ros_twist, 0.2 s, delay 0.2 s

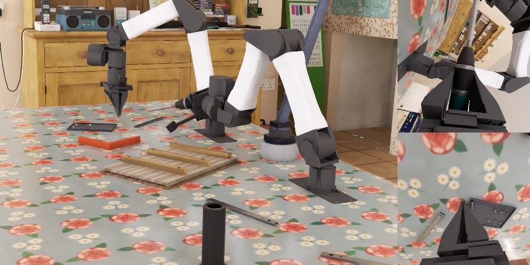R 341 -428 64, 5 0 -100, 100 0 5, 1. L 183 -217 128, -20 -98 3, 32 -3 95, 34. Camera 938 1542 473, -40 -89 -22, -92 40 2

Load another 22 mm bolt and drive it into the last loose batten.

right_twist: {linear: {x: -0.023, y: 0.081, z: 0.023}, angular: {x: -0.02, y: -0.07, z: 0.69}}
right_gripper: {position: 0.000}
left_twist: {linear: {x: 0.000, y: 0.000, z: 0.000}, angular: {x: 0.00, y: 0.00, z: 0.00}}
left_gripper: {position: 0.024}
